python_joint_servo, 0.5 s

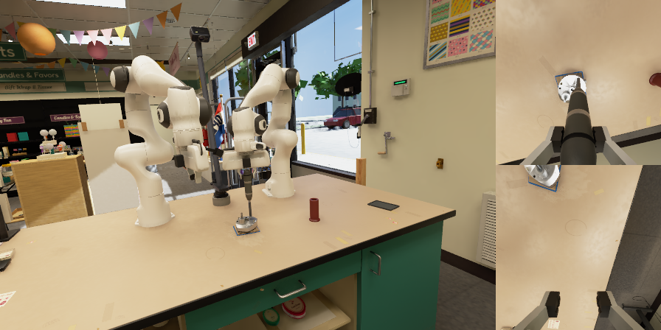R joints 4 -9 11 136 5 53 -85, 521 -229 1050, 0 4 -100, 99 12 0, 42. L joints 82 -10 -33 145 -8 43 -145, 351 24 984, 0 1 -100, 34 94 1, 32. Camera 1318 -375 1227, -91 38 -18, 40 91 -7
right.servo_j([0.065, -0.162, 0.197, 2.370, 0.080, 0.921, -1.482])
right.gripper.move(0.042)
left.servo_j([1.423, -0.167, -0.570, 2.537, -0.142, 0.757, -2.527])
left.gripper.move(0.032)

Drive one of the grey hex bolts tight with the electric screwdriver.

right.servo_j([0.065, -0.162, 0.200, 2.370, 0.072, 0.921, -1.472])
left.servo_j([1.423, -0.162, -0.574, 2.546, -0.137, 0.740, -2.535])
left.gripper.move(0.021)
